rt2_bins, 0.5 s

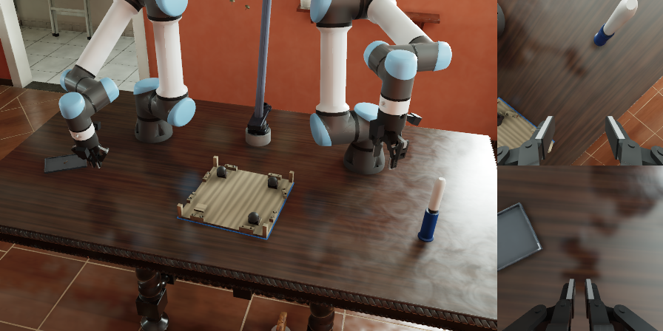R 402 -488 70, -29 -4 -96, -8 100 -1, 12. L 469 469 296, -1 0 -100, 77 64 -1, 63. Camera 1724 401 1075, -80 -20 -56, -25 97 1

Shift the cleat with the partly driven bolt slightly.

0 148 220 137 128 118 137 158 128 128 128 128 128 128 68
